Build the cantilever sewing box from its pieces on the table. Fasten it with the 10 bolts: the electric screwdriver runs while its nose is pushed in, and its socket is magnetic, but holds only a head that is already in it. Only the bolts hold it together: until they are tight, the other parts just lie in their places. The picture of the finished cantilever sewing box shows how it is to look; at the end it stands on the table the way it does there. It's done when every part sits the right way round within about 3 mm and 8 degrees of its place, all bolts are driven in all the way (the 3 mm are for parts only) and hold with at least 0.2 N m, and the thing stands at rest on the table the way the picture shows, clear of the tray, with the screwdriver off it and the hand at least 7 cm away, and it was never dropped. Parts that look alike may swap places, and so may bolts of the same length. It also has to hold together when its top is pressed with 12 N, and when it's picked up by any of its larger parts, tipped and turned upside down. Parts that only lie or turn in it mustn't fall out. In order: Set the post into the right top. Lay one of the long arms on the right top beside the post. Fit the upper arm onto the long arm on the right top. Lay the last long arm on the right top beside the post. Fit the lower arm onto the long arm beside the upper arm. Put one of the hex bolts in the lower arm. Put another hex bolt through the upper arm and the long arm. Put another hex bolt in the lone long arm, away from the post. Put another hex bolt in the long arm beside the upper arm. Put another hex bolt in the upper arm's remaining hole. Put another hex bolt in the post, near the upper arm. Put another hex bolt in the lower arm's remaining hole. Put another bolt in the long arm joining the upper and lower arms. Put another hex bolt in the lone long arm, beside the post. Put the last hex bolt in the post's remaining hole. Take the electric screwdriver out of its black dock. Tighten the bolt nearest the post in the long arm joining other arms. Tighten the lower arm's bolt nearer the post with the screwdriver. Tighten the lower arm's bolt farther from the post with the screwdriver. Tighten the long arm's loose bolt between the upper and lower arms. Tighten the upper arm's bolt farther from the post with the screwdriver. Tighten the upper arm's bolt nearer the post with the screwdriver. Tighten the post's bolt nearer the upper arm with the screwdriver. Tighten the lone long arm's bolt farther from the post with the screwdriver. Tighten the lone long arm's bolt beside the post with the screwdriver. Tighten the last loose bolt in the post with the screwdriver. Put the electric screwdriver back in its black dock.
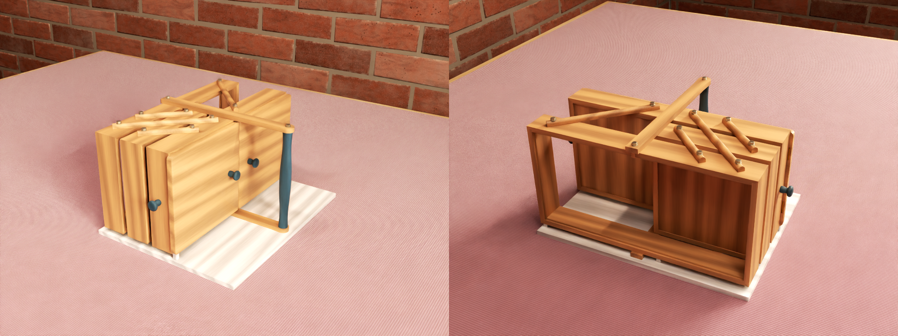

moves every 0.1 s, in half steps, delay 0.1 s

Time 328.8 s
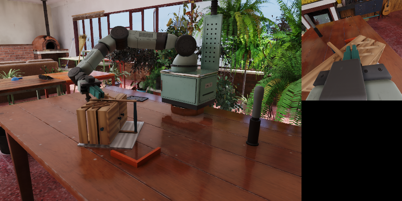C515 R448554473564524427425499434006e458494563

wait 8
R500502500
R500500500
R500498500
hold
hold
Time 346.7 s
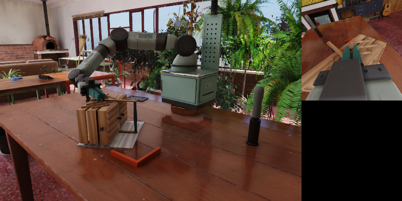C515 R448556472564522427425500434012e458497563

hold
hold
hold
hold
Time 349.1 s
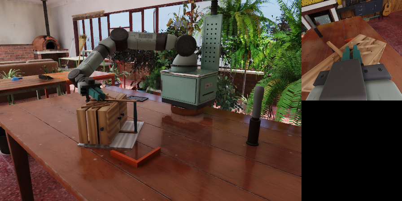C515 R448556472564522427425500434012e458497563

hold
hold
hold
hold
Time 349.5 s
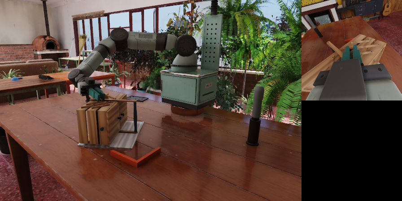C515 R448556472564522427425500434012e458497563

hold
hold
hold
hold
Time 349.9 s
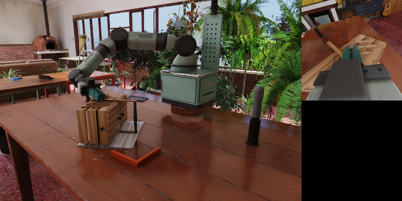C515 R448556472564522427425500434012e458497563

hold
hold
hold
hold
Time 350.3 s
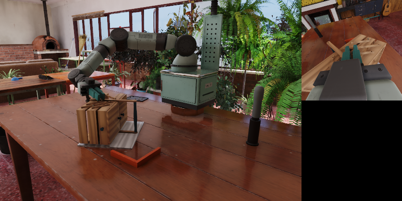C515 R448556472564522427425500434012e458497563

hold
hold
hold
hold
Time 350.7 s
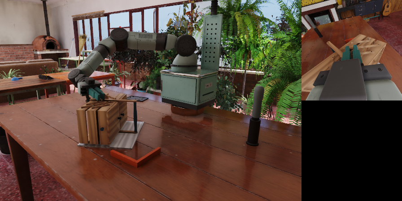C515 R448556472564522427425500434012e458497563

hold
hold
hold
hold
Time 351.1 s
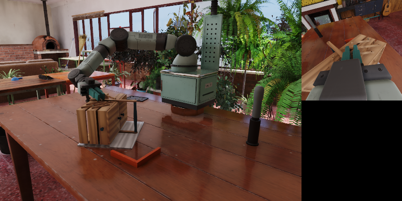C515 R448556472564522427425500434012e458497563

hold
R498492502
R497482506
R496464510502502498500
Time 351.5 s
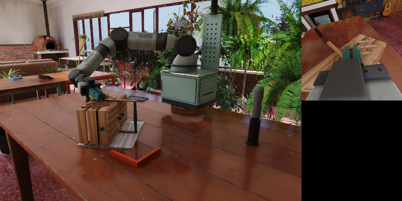C515 R448555473564522427425500434012e458496563

R496452514505502497500
R494454523511504492500
R492466537520508487500
R490480549527510482500
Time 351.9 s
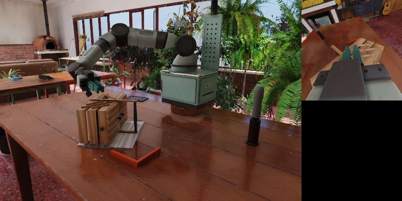C515 R447547475564524426424504435012e459489566

R489488555529512480500
R491494557532512479500
R490500559531514481500
R495504554531514481500
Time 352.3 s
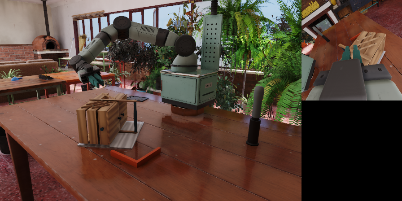C515 R445544485561530427421524444012e461480571

R495506556529516480500
R495506556529516480500
R495508556529516480500
R497508554529516480500
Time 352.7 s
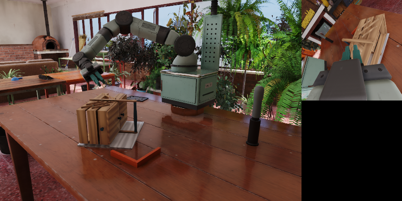C515 R443545498557538427421548463012e464473575

R499510557529518480500
R499510557529518480500
R497510554529520480500
R497510554529520480500e512472500
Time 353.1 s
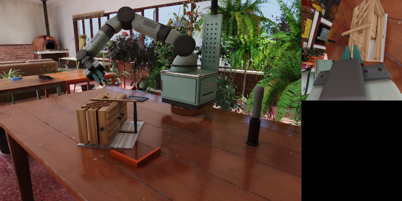C515 R443547508554545429424563482012e467467578

R499510555529520480500
R502510553527520482500
R504512553527522482500
R506514554527524482500
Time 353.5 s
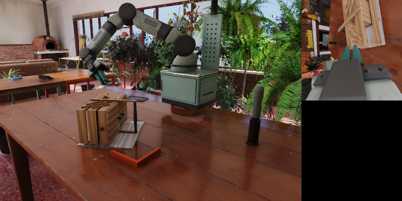C515 R442549520550553431434575509012e469462578

R506514554527524482500
R505514556527524482500
R506514554525524482500
R506514552525526482500
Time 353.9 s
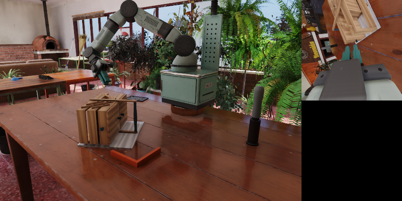C515 R443552531545560434448578534012e472458579

R506514552525526484500
R506514552525526484500
R508514552523528483500
R508516548523528483500
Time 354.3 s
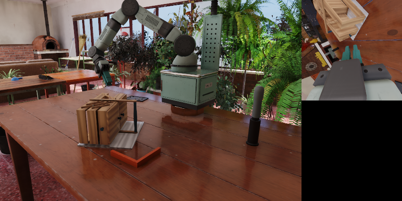C515 R445555542541566437466575556012e474455580

R510516548523528483500
R510514548523528485500
R510514548523528485500
R510514548523530485500
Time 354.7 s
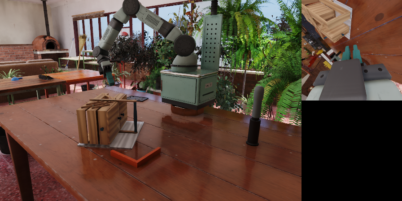C515 R446558552536571440487568573012e476452581

R511516546521530485500
R513516547520530487500
R513516547520532487500
R513516547520532487500
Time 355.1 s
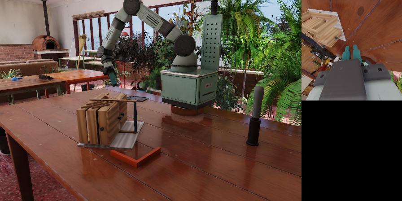C515 R449561562531577444510556582012e477450581

R512516549518534487500
R513516543518532487500
R515516545518534487500
R517516543518532489500
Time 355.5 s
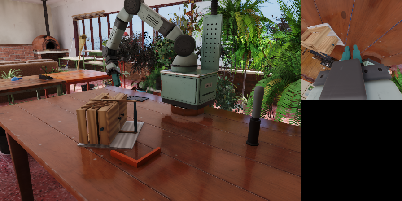C515 R451564572525582448535543583012e478449582

R515516545518534491500
R515516543516534490500
R517518543516536488500
R517518543516536490500
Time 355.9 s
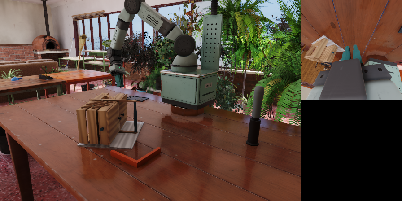C515 R454567581519586453557529577012e479449583

R517518543516536490500
R517518543513536492500
R520520542513536492500
R520520542513536492500
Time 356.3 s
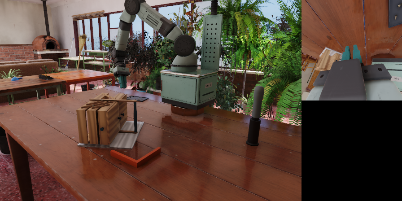C515 R458571590514590458577518561012e479449584

R520520542513536492500
R518520539511536494500
R518520541511538494500
R518520539511538494500
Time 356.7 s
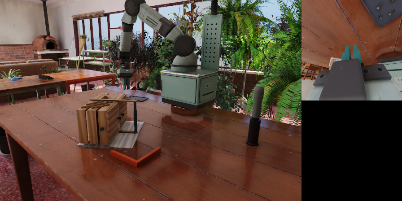C515 R462575598508592463591509541012e479450587

R518520539511538494500
R520522540509538495500
R520524538509538495500
R522526538509538495500
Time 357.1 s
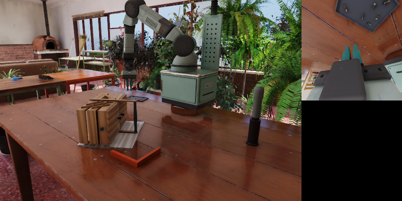C515 R465580607502595468599503515012e479452590

R520526538509540497500
R519528535507536497500
R517532531507532497500
R513538522504524499500
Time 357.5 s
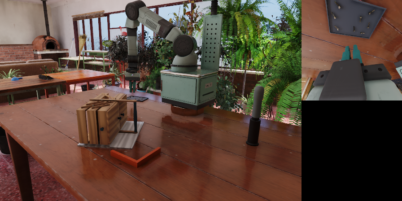C515 R470585614497596473599500488012e479455595

R512542516504518501500
R507538509
R502526502
R500516500
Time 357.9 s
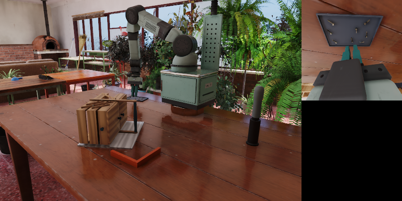C515 R472593618494597476597500475012e479460601

R498506500500500500500
hold
R500500500
hold
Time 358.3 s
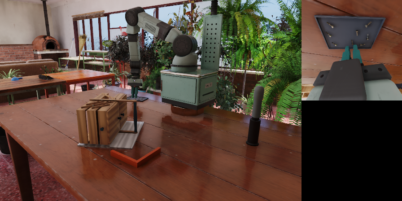C515 R472595618494597477597500475012e478462602

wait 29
R504504499
R508506499500498500500
R506508499
R502508500
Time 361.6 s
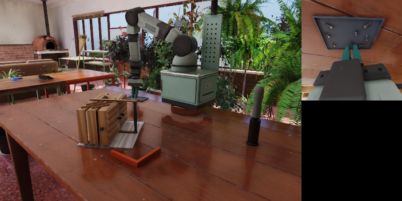C515 R473596618494597477597500475012e478462603

R500508500
R500506500
R500504500
R500504500
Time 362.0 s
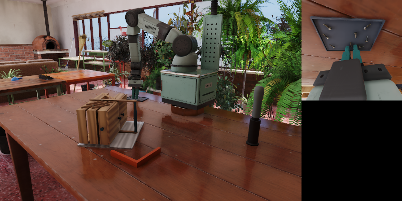C515 R473597618494597477597500476012e478463604

R500502500
hold
R500500500500500500488
hold
hold
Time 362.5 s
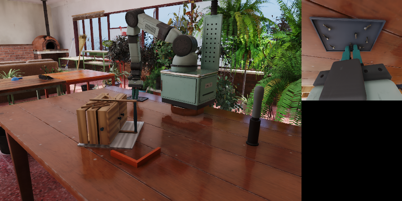C515 R473598618494597477597500476012e478464604

hold
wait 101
R500498500
R500488500
R498476498
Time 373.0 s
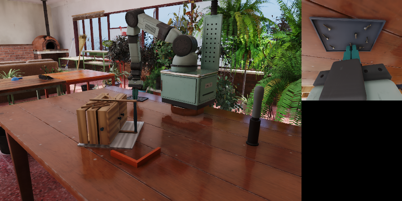C515 R473598618494597477597500476006e478464604

R493460491496502501500
R487450480491502505500
R478444462487504508500
R470450449482506511500
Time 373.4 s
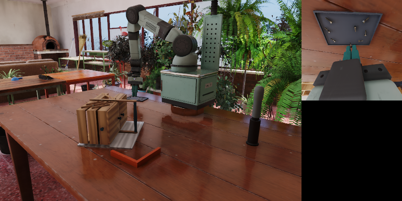C515 R472590616492596474597501475006e480458601

R470460447480506511500e512476488
R471468451482504509500
R476476458485504508500
R480480462487504508500
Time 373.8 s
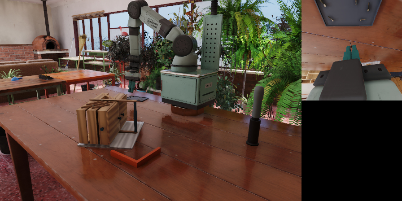C515 R466582606485592463596504471006e483452598

R481482465487504508500
R483484469489504506500
R489490480491502505500
R497496493
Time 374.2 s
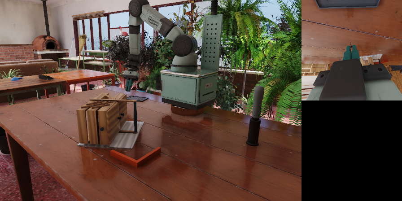C515 R462578598479587455594506468006e484450598

hold
hold
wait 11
R498496498
R495490493
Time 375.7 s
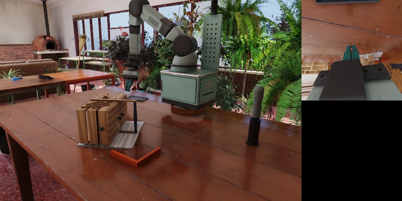C515 R462577597478586454594507468006e484450598

R491478478496500501500
R488466464488498502500
R482458438477496504500
R473458417469494505500
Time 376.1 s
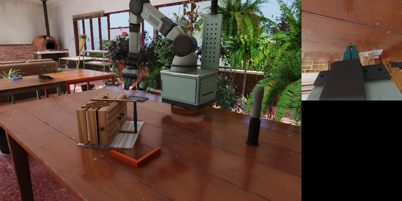C515 R460573593478584451594506468006e486447596

R469460402463494506500
R468462398460494508500
R470464396460494508500
R472466396461494506500
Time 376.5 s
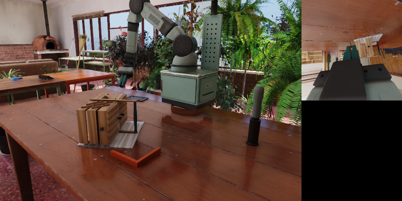C515 R454565574477569431596502471006e485447595

R473468394459494505500
R473470394458494507500
R474472397460496508500
R476470395462496508500
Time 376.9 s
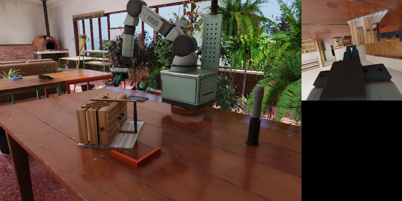C515 R449558553478546414597499475006e480453594

R478470395462494508500
R480472396461494506500
R482476400461494506500
R483480404463496506500
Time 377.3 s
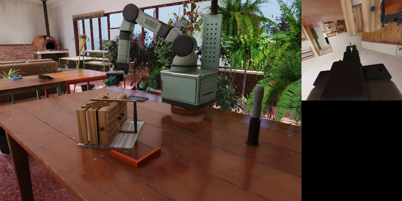C515 R444552531481520404598497480006e474461593

R485484415466496507500
R489492429473496504500
R494504452481498503500
R497514469489498502500
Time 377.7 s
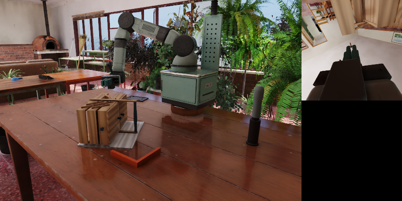C515 R441549513484496401599496484006e467473590

R500520488496500501500
R501518496
hold
R500504500
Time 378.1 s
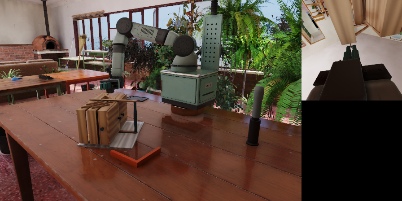C515 R441552509484491402599496485006e464480588

hold
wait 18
R500502500
R500504500
R500506500
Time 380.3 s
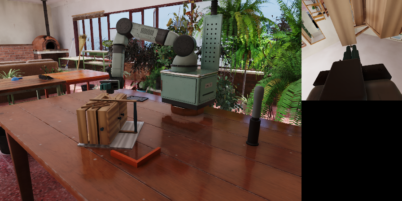C515 R441553509484491402599496485006e464481588

R500506500
R500506500
hold
hold
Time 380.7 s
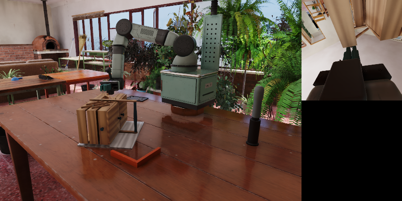C515 R441554509484491402599496485006e464482588

hold
hold
hold
R500502500
